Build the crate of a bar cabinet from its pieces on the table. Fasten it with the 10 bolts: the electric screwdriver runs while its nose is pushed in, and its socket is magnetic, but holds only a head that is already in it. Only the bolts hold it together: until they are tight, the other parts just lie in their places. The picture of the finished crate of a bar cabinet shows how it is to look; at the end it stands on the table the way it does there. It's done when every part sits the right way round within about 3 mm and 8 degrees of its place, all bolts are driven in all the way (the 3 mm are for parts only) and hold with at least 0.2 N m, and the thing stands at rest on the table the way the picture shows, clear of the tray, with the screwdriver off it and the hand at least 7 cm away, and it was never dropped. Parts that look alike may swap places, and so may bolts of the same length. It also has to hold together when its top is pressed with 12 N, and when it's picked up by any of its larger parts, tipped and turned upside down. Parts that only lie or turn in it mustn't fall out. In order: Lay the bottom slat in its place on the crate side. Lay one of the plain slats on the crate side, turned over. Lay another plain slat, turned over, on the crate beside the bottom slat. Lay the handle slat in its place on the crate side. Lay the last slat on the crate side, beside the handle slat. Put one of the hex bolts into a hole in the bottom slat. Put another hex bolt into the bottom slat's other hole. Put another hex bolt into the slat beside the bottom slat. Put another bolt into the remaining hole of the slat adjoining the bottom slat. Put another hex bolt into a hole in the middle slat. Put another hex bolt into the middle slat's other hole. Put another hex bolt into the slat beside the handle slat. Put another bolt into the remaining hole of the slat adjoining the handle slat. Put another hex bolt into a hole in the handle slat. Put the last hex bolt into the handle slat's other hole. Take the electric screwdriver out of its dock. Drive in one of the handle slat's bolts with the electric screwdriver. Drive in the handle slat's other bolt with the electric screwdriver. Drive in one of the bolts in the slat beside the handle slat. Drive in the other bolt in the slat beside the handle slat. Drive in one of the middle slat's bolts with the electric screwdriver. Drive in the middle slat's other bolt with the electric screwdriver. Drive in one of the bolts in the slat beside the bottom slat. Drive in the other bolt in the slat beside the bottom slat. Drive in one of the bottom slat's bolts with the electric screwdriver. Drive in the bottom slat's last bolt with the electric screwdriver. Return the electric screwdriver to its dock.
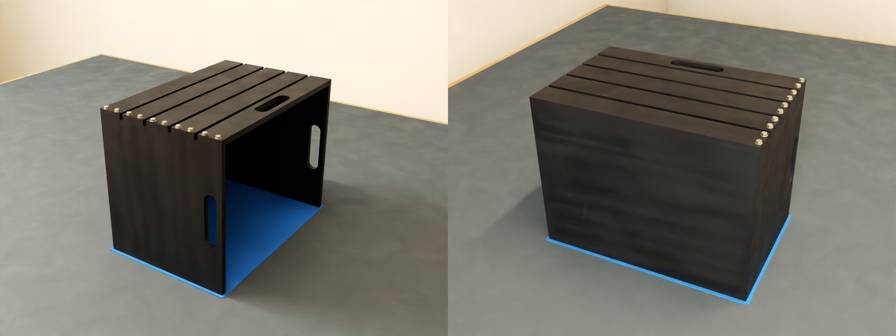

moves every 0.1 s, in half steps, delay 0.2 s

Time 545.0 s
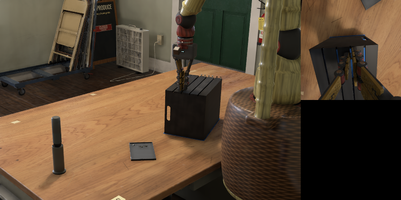C520 R536637679500600500409500541006e577483631

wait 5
R502498498500500500514
R502498498500500500505
hold
hold
hold
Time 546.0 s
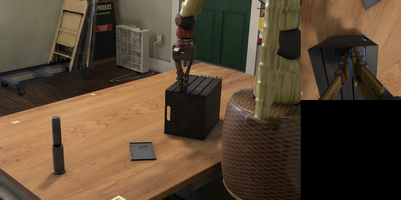C520 R536637679500600500408500540007e577483632

hold
hold
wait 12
R505496503
R506494508
R508496512
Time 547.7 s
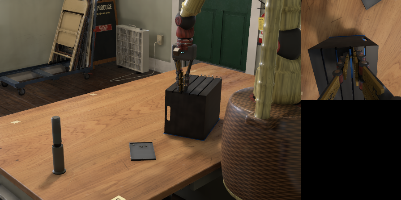C520 R536637679500600500408500540011e577483632

R508498512
R506500508
hold
hold
hold
